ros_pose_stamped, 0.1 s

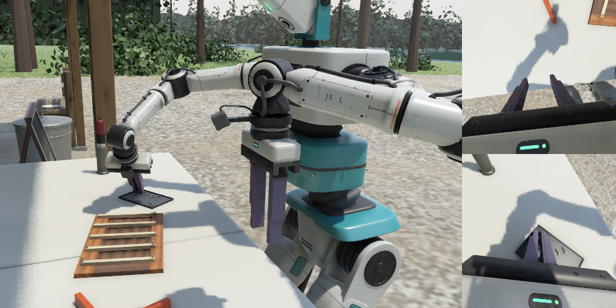R 443 -381 780, -26 -54 -80, -90 43 0, 6. L 340 330 938, 0 0 -100, 0 -100 0, 56. Base. Camera 656 948 1257, -36 -90 -26, -93 37 2
right_pose: {position: {x: 0.4429, y: -0.3812, z: 0.7798}, orientation: {x: 0.506, y: -0.802, z: 0.168, w: 0.269}}
right_gripper: {position: 0.0060}
left_pose: {position: {x: 0.3403, y: 0.3303, z: 0.9379}, orientation: {x: 1.000, y: 0.000, z: -0.002, w: 0.001}}
left_gripper: {position: 0.0558}
base: {forward: 0.0000, left: 0.0000, turn_left: 0.000}

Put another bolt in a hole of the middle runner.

right_pose: {position: {x: 0.4421, y: -0.3802, z: 0.7808}, orientation: {x: 0.506, y: -0.802, z: 0.166, w: 0.269}}
right_gripper: {position: 0.0001}
left_pose: {position: {x: 0.3405, y: 0.3301, z: 0.9380}, orientation: {x: 1.000, y: 0.000, z: -0.002, w: 0.001}}
